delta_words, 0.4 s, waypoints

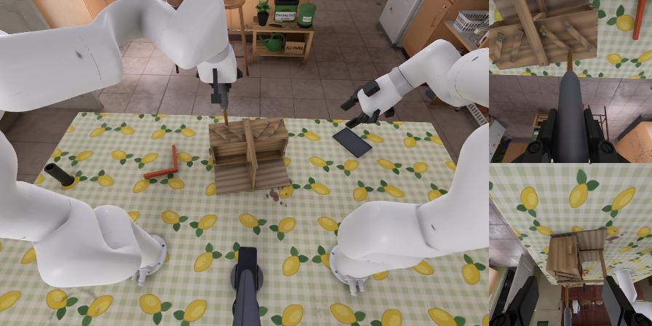R 353 542 556, -57 82 2, -3 0 -100, 75. L -70 439 580, 2 93 37, -100 1 2, 31. Camera 796, 0 83 55, 100 0 0

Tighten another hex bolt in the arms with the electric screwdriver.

L left 2 down 9 near 2 tipnear 2 tipleft 1 close 30
